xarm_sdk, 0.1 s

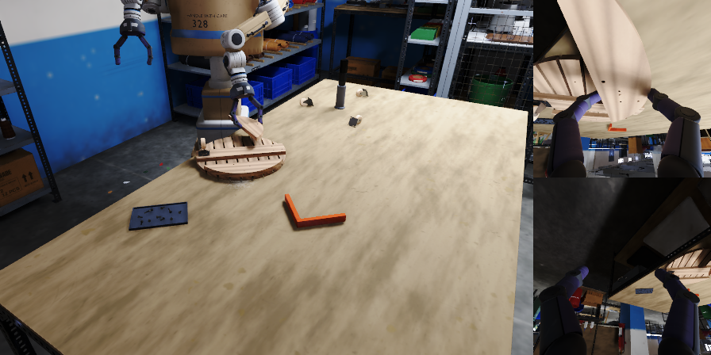R 436 -269 263, 42 0 -91, 0 100 -1, 99, tips 0 -59 146, 0 57 147. L 568 163 66, 45 22 -87, -46 89 -1, 64, tips 0 44 146, 0 -37 146. Base. Camera 1867 228 606, -86 0 -51, 0 100 0
right.set_servo_cartesian([435.8, -269.2, 262.5, -179.5, 24.9, -179.6])
right.set_gripper_position(671)
right.move_thumb(0.0, -58.7, 146.2)
right.move_index(0.0, 57.4, 146.8)
left.set_servo_cartesian([567.7, 162.8, 66.4, -179.5, 29.8, -152.7])
left.set_gripper_position(434)
left.move_thumb(0.0, 44.3, 146.0)
left.move_index(0.0, -36.8, 146.2)
base.move(0.0, 0.0, 0.0)

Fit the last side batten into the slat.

right.set_servo_cartesian([435.6, -270.2, 262.4, -179.6, 24.9, -179.6])
right.set_gripper_position(674)
right.move_thumb(0.0, -58.5, 146.1)
right.move_index(0.0, 57.5, 146.8)
left.set_servo_cartesian([567.5, 162.0, 67.0, -179.6, 29.8, -152.7])
left.set_gripper_position(334)
left.move_thumb(0.0, 13.8, 139.3)
left.move_index(0.0, 4.8, 132.0)
base.move(10.1, -32.9, 3.0)
